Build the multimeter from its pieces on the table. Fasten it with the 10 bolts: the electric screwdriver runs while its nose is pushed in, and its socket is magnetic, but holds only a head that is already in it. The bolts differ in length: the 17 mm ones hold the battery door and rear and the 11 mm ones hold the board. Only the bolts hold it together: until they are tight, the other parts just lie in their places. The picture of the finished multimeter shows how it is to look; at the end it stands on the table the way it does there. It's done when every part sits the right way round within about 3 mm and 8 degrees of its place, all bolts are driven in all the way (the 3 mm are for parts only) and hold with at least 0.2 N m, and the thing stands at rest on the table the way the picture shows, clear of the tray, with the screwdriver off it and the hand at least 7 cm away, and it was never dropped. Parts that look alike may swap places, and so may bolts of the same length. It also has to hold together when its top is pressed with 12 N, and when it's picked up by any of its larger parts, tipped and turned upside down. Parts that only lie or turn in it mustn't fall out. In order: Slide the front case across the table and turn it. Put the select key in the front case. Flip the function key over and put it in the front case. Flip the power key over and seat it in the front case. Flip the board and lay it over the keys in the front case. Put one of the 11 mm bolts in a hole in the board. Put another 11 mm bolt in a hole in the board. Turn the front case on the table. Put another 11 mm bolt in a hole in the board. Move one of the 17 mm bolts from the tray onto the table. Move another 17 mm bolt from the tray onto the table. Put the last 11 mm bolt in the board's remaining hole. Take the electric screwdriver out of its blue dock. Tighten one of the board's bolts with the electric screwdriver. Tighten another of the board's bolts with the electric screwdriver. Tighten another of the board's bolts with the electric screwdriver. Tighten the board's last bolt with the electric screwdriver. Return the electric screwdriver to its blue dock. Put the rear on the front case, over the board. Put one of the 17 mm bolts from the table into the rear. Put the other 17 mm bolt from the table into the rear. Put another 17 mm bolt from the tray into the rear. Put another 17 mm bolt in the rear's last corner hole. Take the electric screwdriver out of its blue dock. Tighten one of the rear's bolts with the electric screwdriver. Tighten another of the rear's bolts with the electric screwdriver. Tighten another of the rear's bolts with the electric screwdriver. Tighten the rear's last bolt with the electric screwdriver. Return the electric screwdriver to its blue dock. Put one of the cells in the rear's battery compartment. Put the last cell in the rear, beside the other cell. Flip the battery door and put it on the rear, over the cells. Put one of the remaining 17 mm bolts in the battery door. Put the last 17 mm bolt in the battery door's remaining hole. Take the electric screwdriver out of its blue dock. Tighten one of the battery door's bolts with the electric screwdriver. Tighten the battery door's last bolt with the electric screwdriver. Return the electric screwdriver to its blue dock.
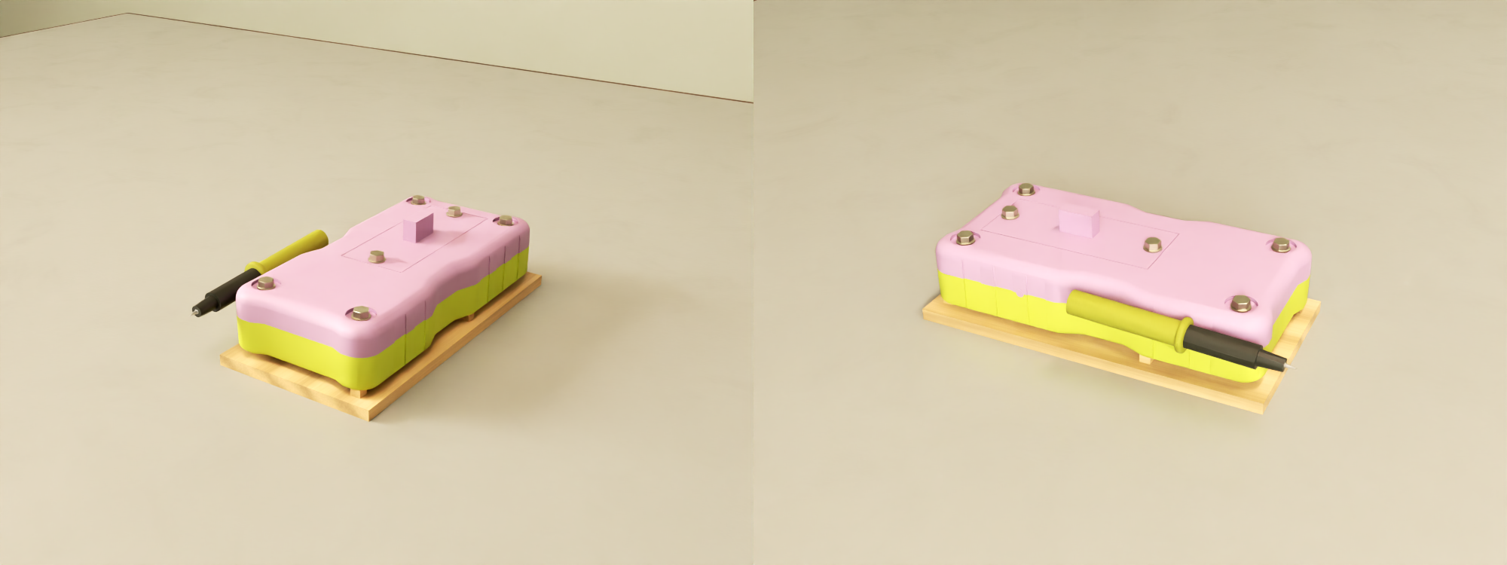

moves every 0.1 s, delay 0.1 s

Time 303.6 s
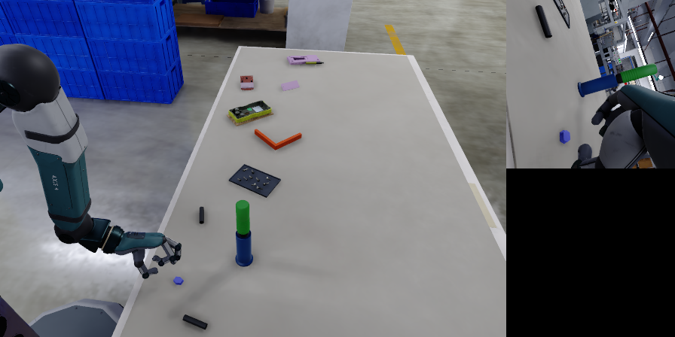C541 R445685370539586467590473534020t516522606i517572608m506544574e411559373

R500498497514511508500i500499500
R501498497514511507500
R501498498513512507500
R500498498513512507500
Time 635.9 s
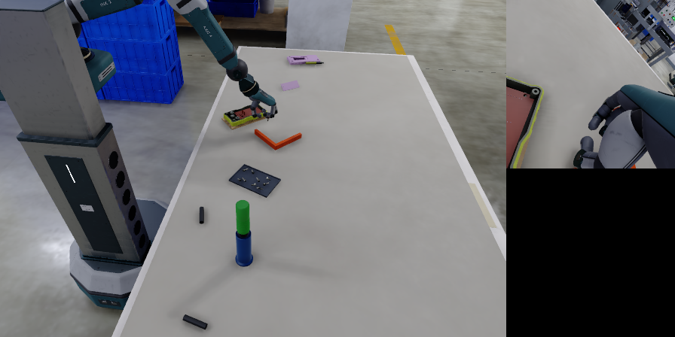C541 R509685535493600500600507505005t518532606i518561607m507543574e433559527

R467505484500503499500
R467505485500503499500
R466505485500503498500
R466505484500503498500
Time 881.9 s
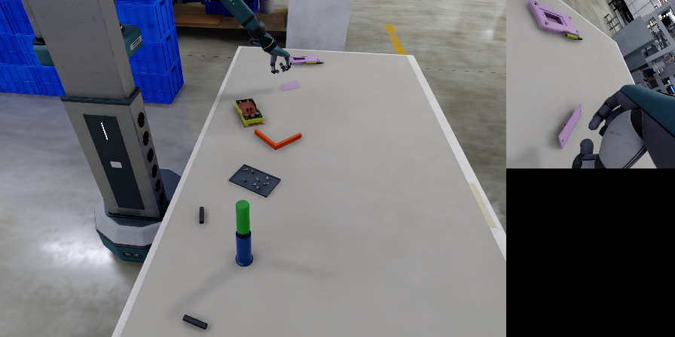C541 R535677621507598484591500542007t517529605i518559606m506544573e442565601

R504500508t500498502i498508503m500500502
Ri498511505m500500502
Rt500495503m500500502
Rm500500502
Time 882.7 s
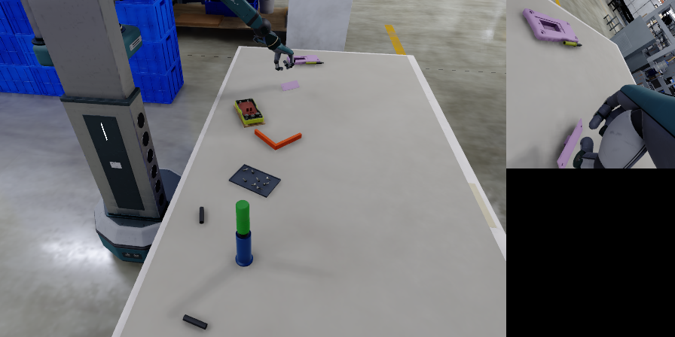C541 R539677625506599485591501542007t518531606i518563608m506543574e443570602

B471500499
B464500499
R500499499 B458500499
R499499499 B451500500
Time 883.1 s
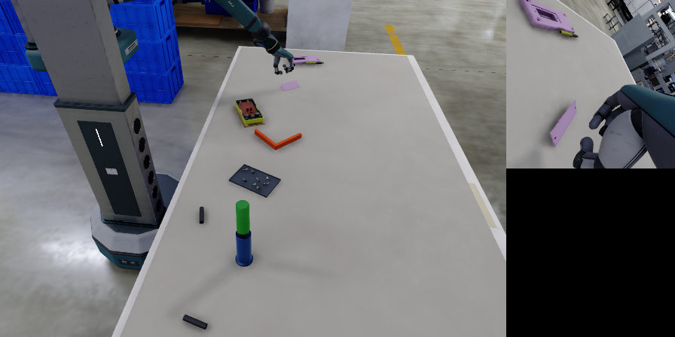C541 R537677613506599485591500541007t518531606i518563608m506543574e441570590

B446500500
B441500500
B437500499
R501500499 B434500499
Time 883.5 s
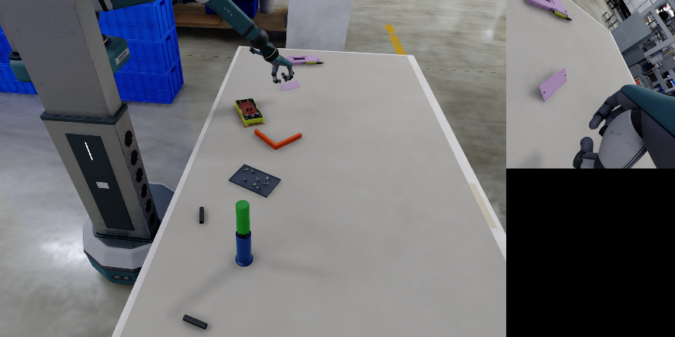C541 R534677595506599485591500541007t518531606i518563608m506543574e438569569

B430500499
B428500499
B426500499
B424500499
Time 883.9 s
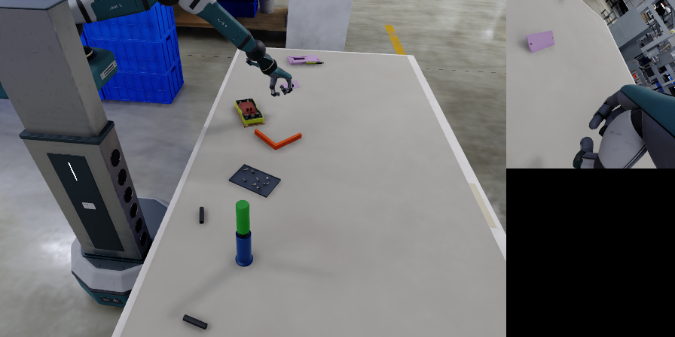C541 R531677566506599485591500541007t518531606i518563608m506543574e434570540

B423500499
B423500499
R499499501 B425500500
B426500500
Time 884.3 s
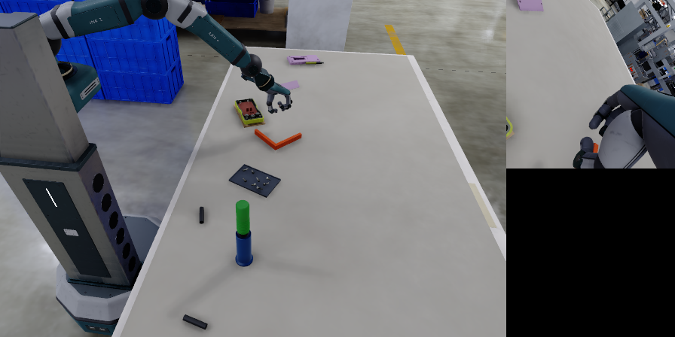C541 R526677534506599485591500541007t518531606i518563608m506543574e430570508

R500500501 B428500499
R501500499 B430500499
B434500499
R499500501 B437500500
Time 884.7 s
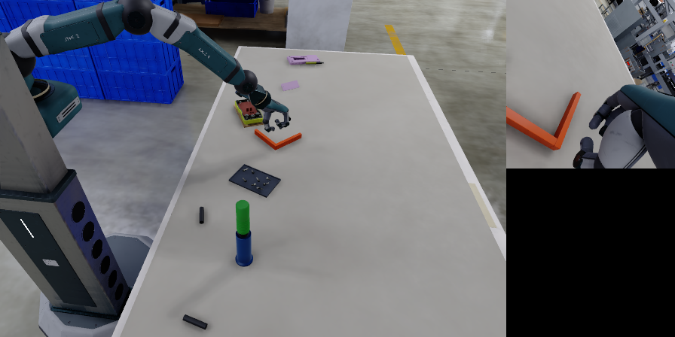C541 R522677504506599485591500541007t518531606i518563608m506543574e425569479

B442500500
B447500500
B452500499
R501500500 B458500499
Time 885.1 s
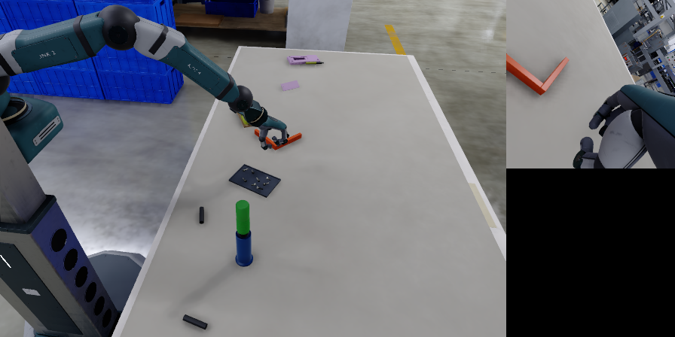C541 R517677476506599486591500541007t518531606i518563608m506543574e422569454

B465500499
R500500501 B471500500
R500501502500500500500 B477500500
B484500500
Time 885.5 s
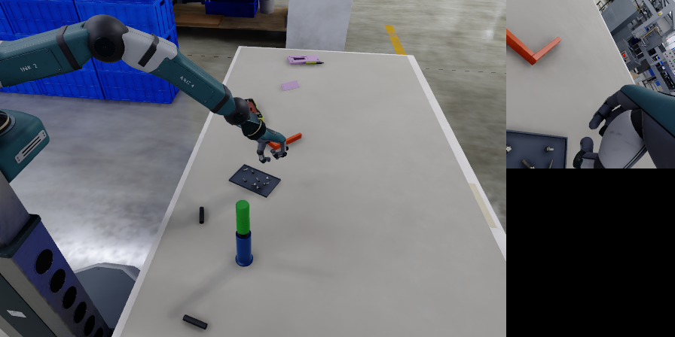C541 R516677462506599485591500541007t518531606i518563608m506543574e419569439

B492500500
hold
hold
hold
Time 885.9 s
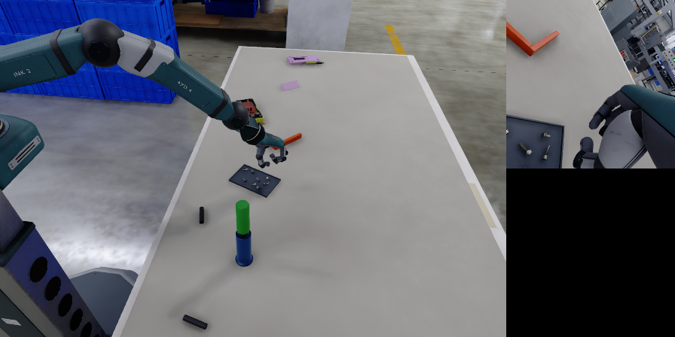C541 R515677456506599486591500541007t518531606i518563608m506543574e419570434

hold
hold
hold
hold
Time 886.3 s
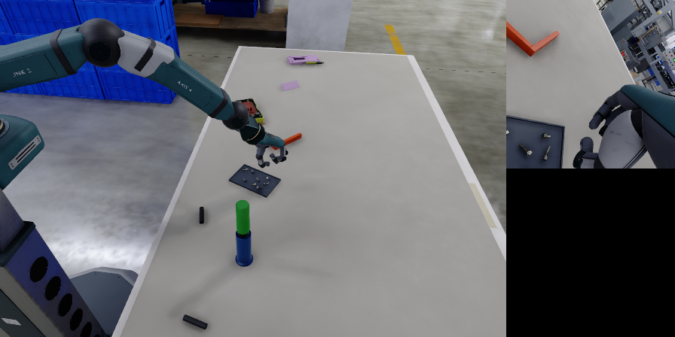C541 R515677457506599486591500541007t518531606i518563608m506543574e419570435

hold
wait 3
R499508503
R498518506500499500500
R497525508
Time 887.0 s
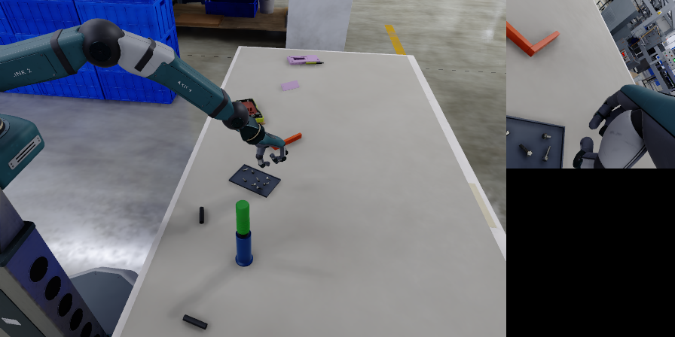C541 R515678457506599486591500541007t518531606i518563608m506543574e419570435

R498523508500499500500
R498515506500499500500
R499507503
hold
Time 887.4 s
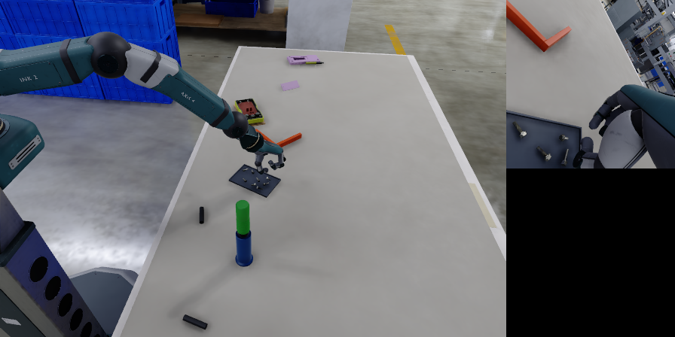C541 R514687460506599486591501542007t518531606i518563608m506543574e420577436

hold
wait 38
R499500500499499499500
R499503500498496497500
R499506501497494494500
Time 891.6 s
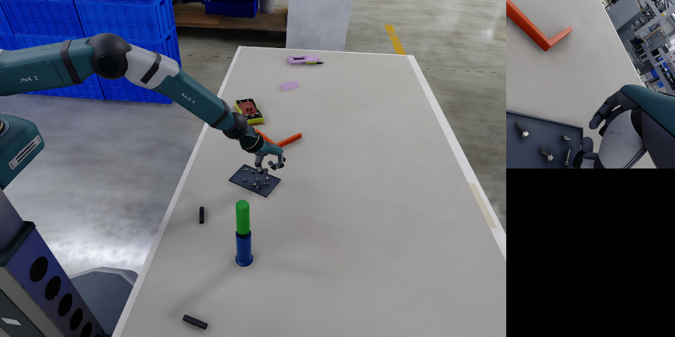C541 R514687460507599485590500543007t518531606i518563608m506543574e420578437

R499509501495492492500
R499511501494490490500i500499500
R499511501494490490500
R498512501494492491500
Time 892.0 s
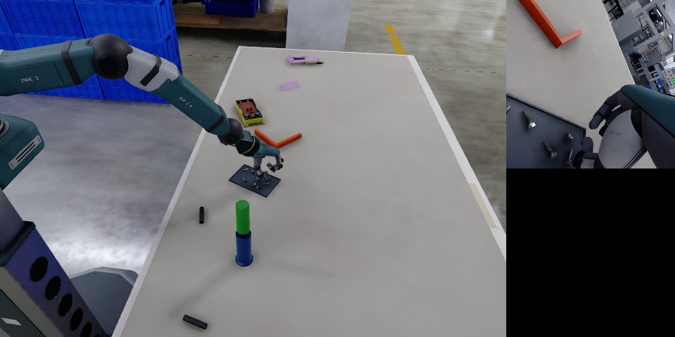C541 R514690460519596480585494553007t518531606i518563608m506543574e420579437

R499513501496494494500
R500513500498497496500
R500508500
hold
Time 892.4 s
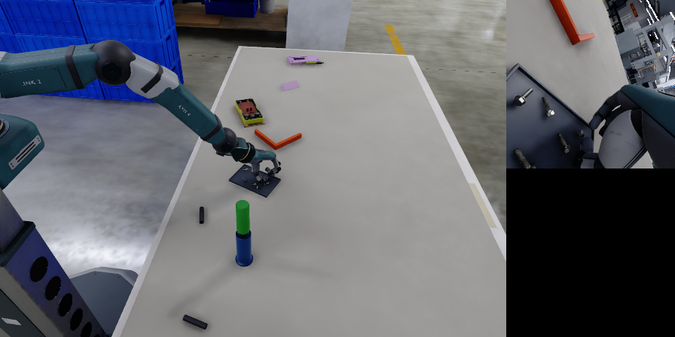C541 R514695460529593477579490560007t518531606i518562608m506543574e420583438

hold
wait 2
R500501500
R500504500
R500505500
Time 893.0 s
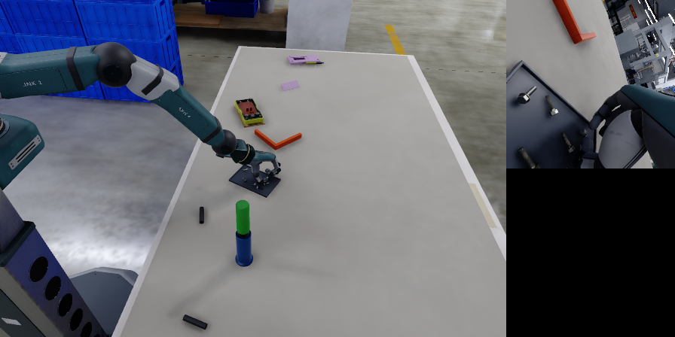C541 R514696460530592477579489561007t518531606i518562608m506543574e420583438

hold
hold
hold
hold
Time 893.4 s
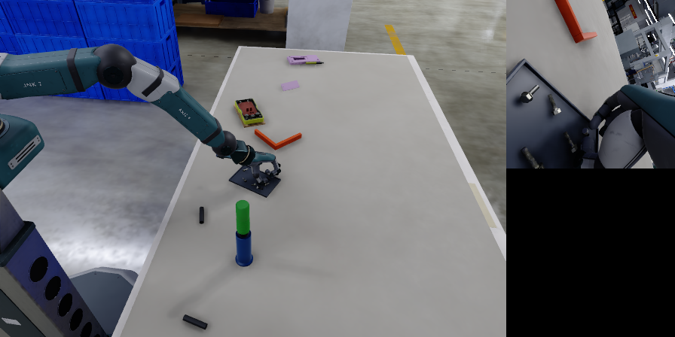C541 R514697460530592477579489561006t517531606i518562608m506543574e420584438

hold
Rt500502501i500498500
Rt500504501i500495500
hold
Rt501503500i501495500
Rt501502500i501495500
Ri501495500
